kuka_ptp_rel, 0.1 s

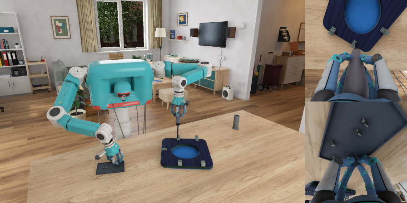R joints 49 32 -61 84 73 -74 -106, 428 -106 19, -13 28 -95, -92 32 22, 14, tips 0 -13 123, 14 0 123, 0 14 123, -13 0 123. L joints 61 80 -63 133 -93 83 32, 331 303 202, -2 0 -100, 82 -57 -1, 22, tips 0 17 122, 18 0 122, 0 -18 122, -17 0 122. Torso joints 476. Base. Camera 1447 -210 703, -91 28 -32, 30 95 -2

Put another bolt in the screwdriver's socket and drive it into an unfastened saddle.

R: GRIP(14.4)
L: PTP_REL {A1 -0.02, A2 -0.20, A3 -0.08, A4 -0.17, A5 -0.14, A6 0.00, A7 0.01}
L: GRIP(7.3)
